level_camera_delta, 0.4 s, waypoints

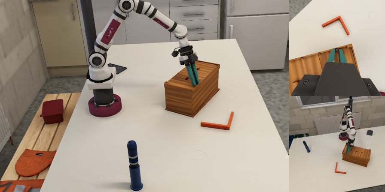R 181 812 1541, 24 92 -31, -80 0 -60, 12. Camera 975, -4 49 87, 100 8 0

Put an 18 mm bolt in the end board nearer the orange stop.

R498483507505502500510
